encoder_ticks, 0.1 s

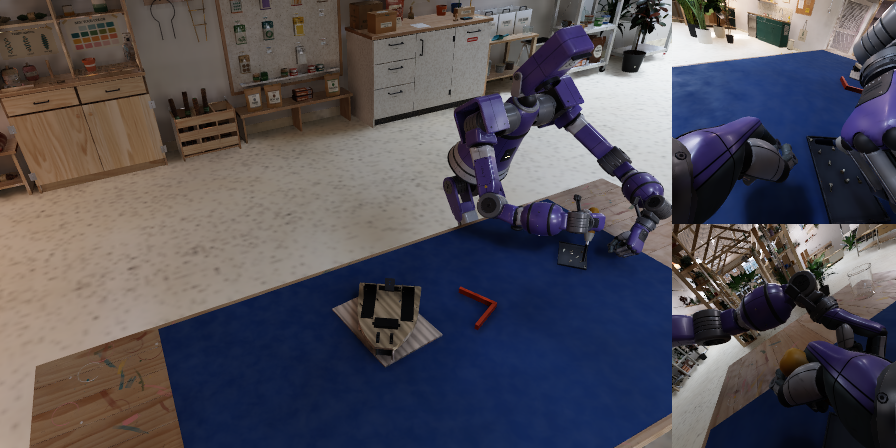R joints 62 16 -34 80 93 -87 3, 417 43 117, -78 42 -46, 52 84 -12, 0, tips 35 63 103, 19 35 71, 6 34 71, -9 31 66. L joints 77 24 -52 60 92 -68 -7, 544 46 35, -53 -41 -74, -76 62 20, 0, tips 35 -65 102, 21 -42 64, 5 -40 64, -10 -38 58. Torso joints 409. Base. Camera 1398 -1392 1104, -77 34 -54, 43 90 -5
2756,2225,1661,2956,3108,1060,2077,0,35,63,103,19,35,71,6,34,71,-9,31,66,2922,2323,1461,2730,3093,1276,1966,0,35,-65,102,21,-42,64,5,-40,64,-10,-38,58,409,0,0,2048

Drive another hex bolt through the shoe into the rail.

2806,2229,1576,2956,3075,1002,2066,0,34,66,101,21,44,56,5,43,57,-10,41,53,2922,2324,1461,2732,3093,1276,1967,0,35,-65,102,21,-42,65,5,-40,64,-10,-38,59,409,0,0,2048
